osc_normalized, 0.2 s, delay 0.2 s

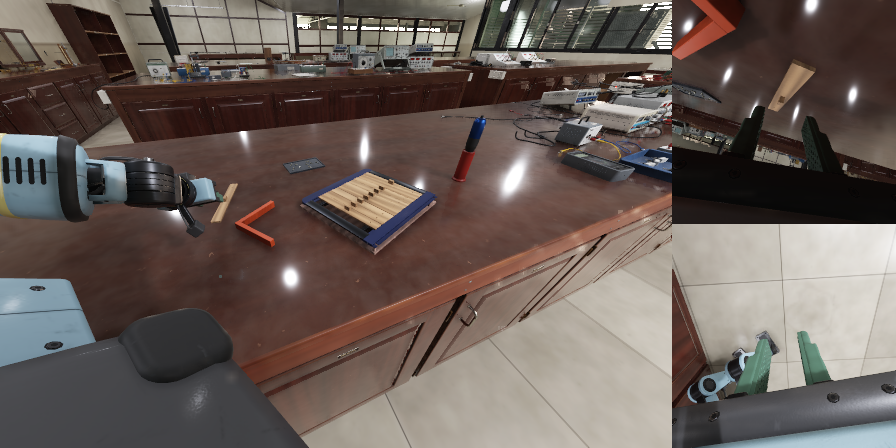R 300 -440 15, -1 0 -100, -34 -94 0, 31. L 422 624 67, 56 54 -63, -76 64 -12, 42. Base. Head 38 39. Camera 233 53 386, 62 48 -62, 62 -79 0

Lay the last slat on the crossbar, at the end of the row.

[0.000, 0.000, 0.000, 0.000, 0.000, 0.000, 0.44, 0.029, 0.030, 0.005, -0.317, -0.167, 0.343, 0.37, 0.000, 0.000, 0.000, 0.000, 0.000]
